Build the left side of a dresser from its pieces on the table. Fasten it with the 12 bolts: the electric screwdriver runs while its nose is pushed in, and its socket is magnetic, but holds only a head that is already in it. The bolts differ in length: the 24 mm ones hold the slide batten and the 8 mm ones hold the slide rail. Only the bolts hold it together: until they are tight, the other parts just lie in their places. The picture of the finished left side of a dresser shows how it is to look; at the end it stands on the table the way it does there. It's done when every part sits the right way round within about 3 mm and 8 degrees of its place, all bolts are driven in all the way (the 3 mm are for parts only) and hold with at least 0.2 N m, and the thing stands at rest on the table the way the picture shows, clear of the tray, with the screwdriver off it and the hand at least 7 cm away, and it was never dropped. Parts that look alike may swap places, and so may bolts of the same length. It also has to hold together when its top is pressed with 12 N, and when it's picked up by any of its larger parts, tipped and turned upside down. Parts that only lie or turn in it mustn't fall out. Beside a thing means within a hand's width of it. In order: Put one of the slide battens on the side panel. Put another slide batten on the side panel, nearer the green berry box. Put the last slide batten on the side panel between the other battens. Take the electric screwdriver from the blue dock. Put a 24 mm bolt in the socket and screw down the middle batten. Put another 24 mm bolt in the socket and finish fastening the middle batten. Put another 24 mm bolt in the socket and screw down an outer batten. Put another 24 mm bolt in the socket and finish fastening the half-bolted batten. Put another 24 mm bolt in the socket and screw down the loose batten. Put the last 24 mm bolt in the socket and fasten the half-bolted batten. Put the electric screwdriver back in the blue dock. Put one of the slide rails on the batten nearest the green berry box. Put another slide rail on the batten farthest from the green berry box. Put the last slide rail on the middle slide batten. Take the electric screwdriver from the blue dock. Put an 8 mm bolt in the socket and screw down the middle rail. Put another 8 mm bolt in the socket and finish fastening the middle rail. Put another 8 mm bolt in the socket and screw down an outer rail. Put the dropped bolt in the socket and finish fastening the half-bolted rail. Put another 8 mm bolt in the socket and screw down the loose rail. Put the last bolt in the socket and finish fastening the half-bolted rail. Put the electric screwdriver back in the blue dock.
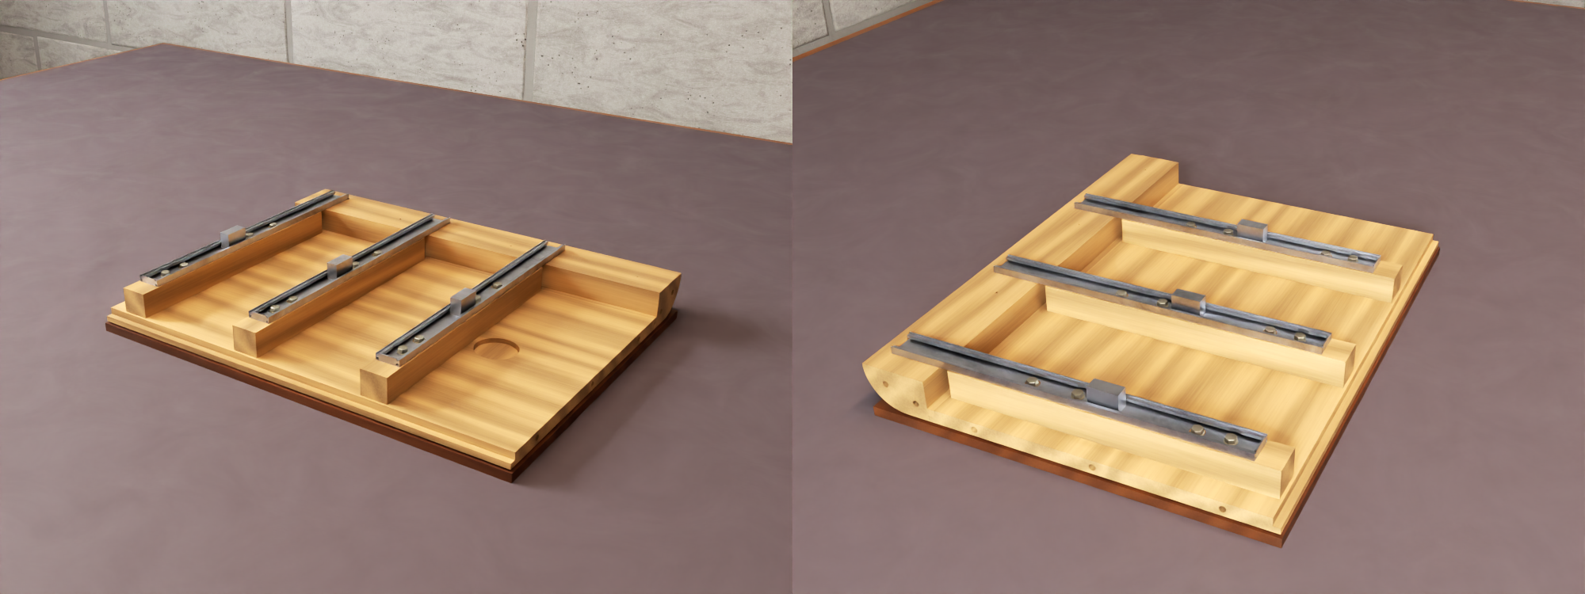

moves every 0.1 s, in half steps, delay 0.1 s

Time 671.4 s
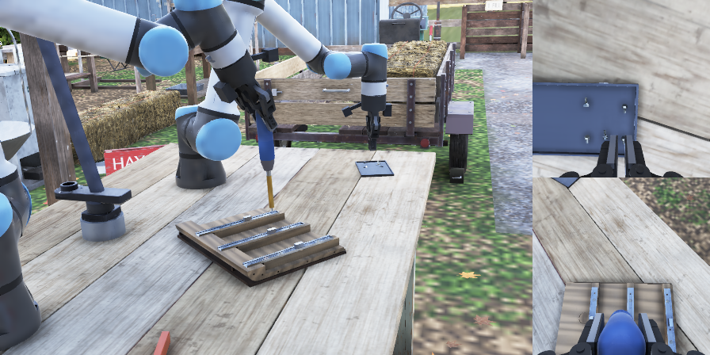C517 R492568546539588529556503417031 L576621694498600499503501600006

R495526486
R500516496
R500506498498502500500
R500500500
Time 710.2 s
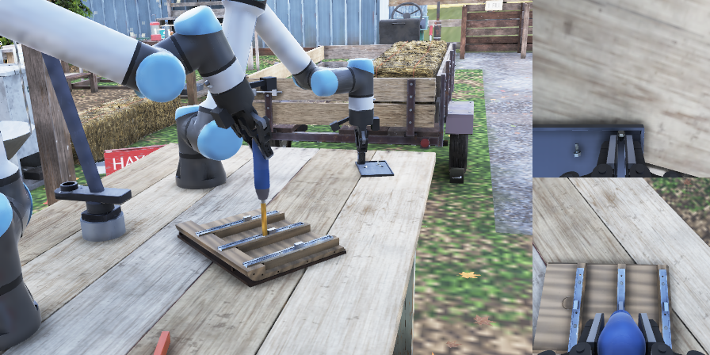C517 R490580542537590524556499417031 L567631694501600500504500600006

hold
hold
hold
hold
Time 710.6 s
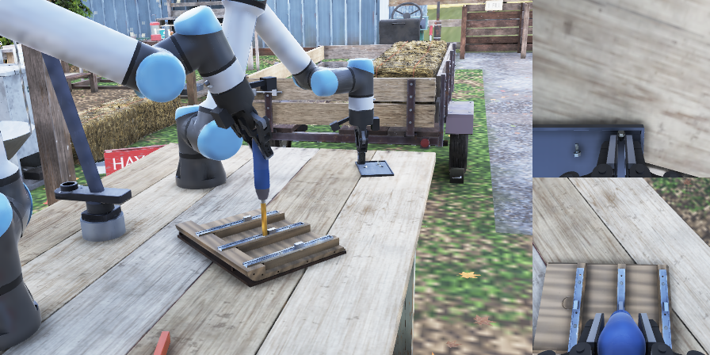C517 R490580542537590524556499417031 L567631694501600500504500600006

hold
hold
hold
hold
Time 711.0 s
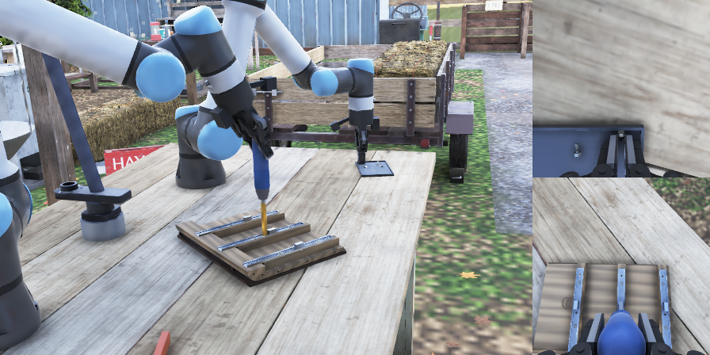C517 R490580542537590524556499417031 L567631694501600500504500600006

hold
hold
hold
hold
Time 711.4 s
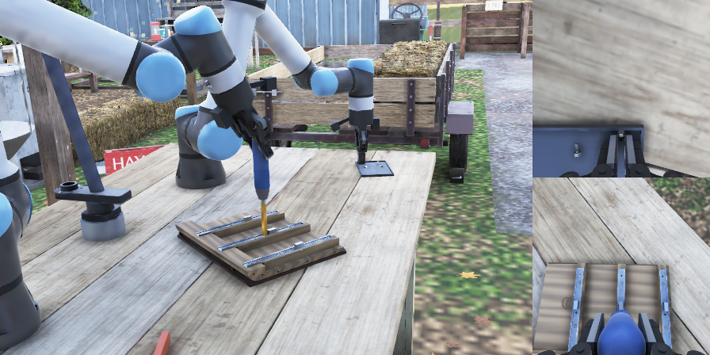C517 R490580542537590524556499417031 L567631694501600500504500600006

hold
hold
hold
hold
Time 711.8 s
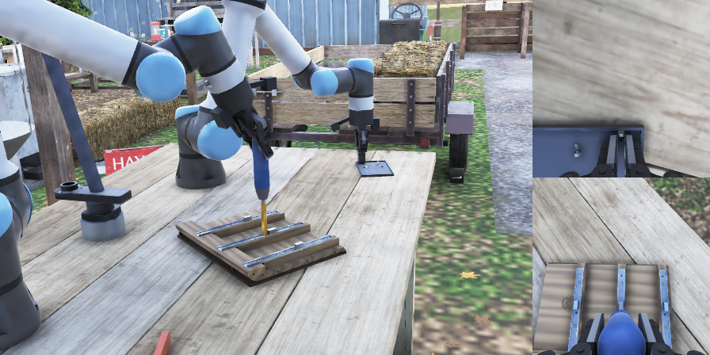C517 R490580542537590524556499417031 L567631694501600500504500600006

hold
hold
hold
hold
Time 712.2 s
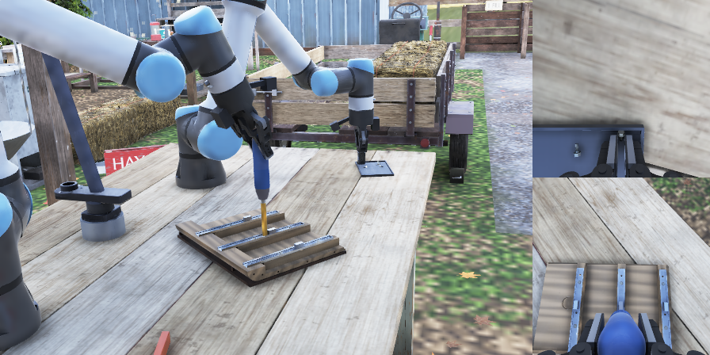C517 R490580542537590524556499417031 L567631694501600500504500600006

hold
hold
L496506500500500502503
R498506498
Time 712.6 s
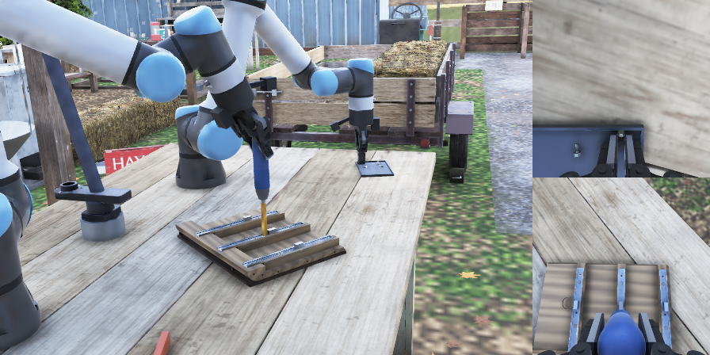C517 R490580542537590524556499417031 L567631694500600500504500600008

R498502498
R498494500
R500486500
R500480498 L502500500
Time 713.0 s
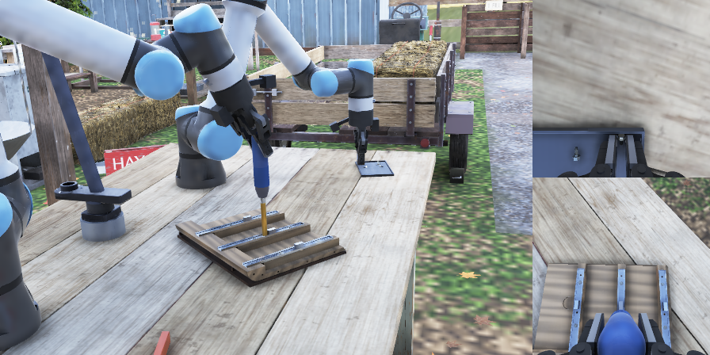C517 R490579542537590524556499417031 L566631694500600500504500600008

R500472498
R500476500 L502492500
R500484500 L504480500
R500490500 L506470500
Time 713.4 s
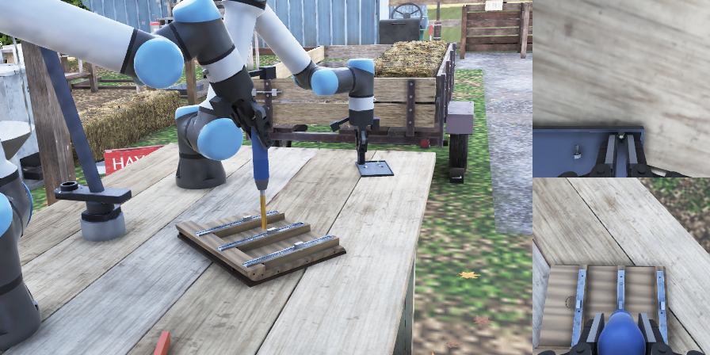C517 R490574542537590524556499417031 L567629694500600500504500600008

L508466499500500500503
L510468499500500500503
L512472501500500500496
L510480501
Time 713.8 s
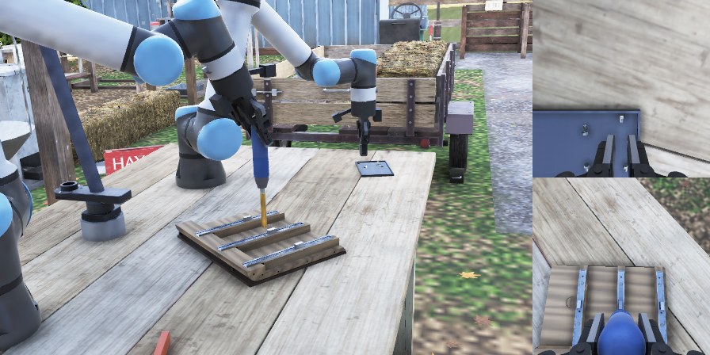C517 R490574542536590524556499417031 L569623694500600500504500600006

L506488500
L504494500
hold
hold
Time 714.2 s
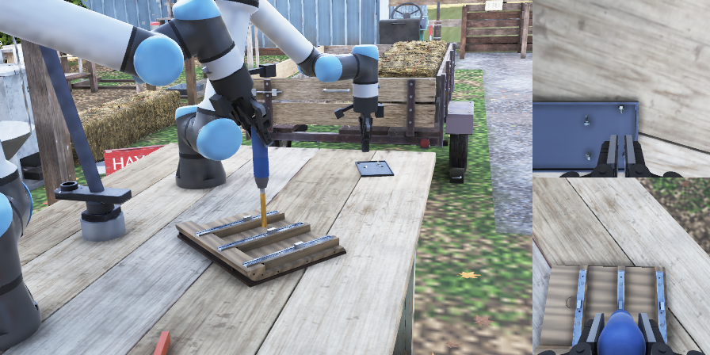C517 R490574542537590524556499417031 L570621694500600500504500600006

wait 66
L496508500500502500500
L492518501
L490530501500504500500
L490534501500506500500
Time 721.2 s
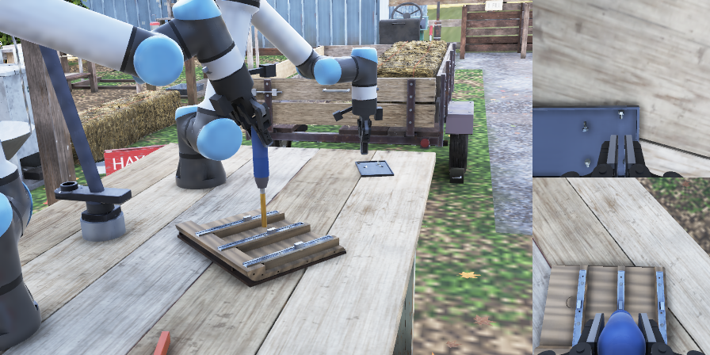C517 R490574542537590524556499417031 L569624694500600500506500600006

L492530499
L496518500
L500510500
L500508498
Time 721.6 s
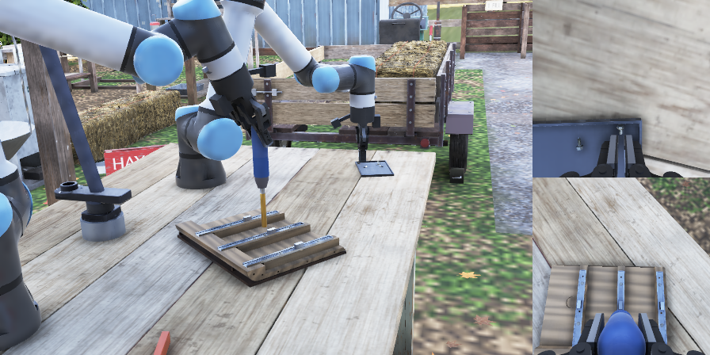C517 R490574542537590524556499417031 L567629694500600500507500600006

L500506498
L500506500
L500506500
L500506500
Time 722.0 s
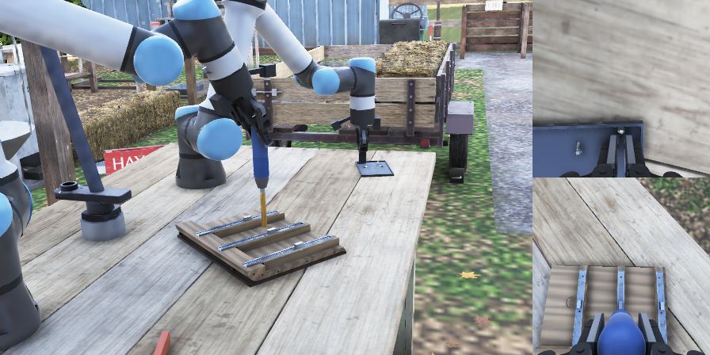C517 R490574542537590524556499417031 L568631694500600500507500600006

L500504500500498500500
L496504500500494500500
hold
L494502500500498500500
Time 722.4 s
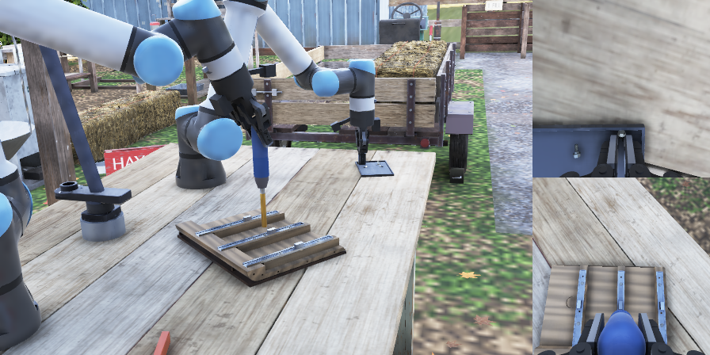C517 R490574542537590524556499417031 L567631694500600500505500600006

hold
hold
L498502500500500500495
hold
